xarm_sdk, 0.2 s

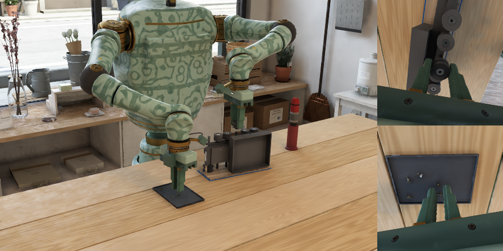R 552 -268 37, 0 -1 -100, 98 19 0, 13. L 470 20 161, 1 0 -100, -99 13 -1, 29. Base. Camera 1655 -979 680, -78 53 -32, 56 83 1
right.set_servo_cartesian([551.8, -268.1, 37.0, -179.8, 0.4, 101.0])
right.set_gripper_position(99)
left.set_servo_cartesian([470.2, 19.7, 161.2, -179.7, 0.1, -97.7])
left.set_gripper_position(223)
base.move(0.0, 0.0, 0.0)

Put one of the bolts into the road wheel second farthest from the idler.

left.set_servo_cartesian([469.2, 19.3, 155.4, -179.7, 0.1, -97.7])
left.set_gripper_position(2)
